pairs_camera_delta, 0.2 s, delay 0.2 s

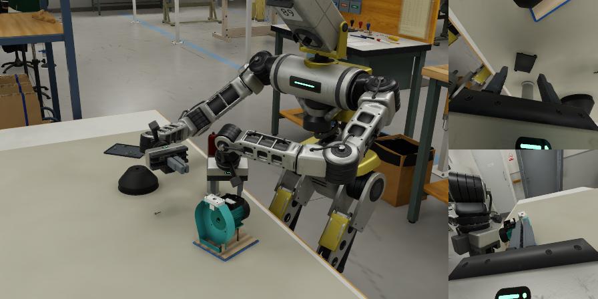R -109 50 1332, 53 33 -78, -85 20 -50, 3. L 6 124 1446, -3 73 68, -100 0 -3, 62. Base. Camera 724, 1 -93 -38

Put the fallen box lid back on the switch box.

R: position x=+0 y=+0 z=+0 rotation rx=+0.1 ry=+0.0 rz=-0.1 grip=+3 | L: position x=-2 y=+2 z=+0 rotation rx=+0.2 ry=-0.2 rz=+0.0 | base forward=+0 left=+0 turn_left=+0.0
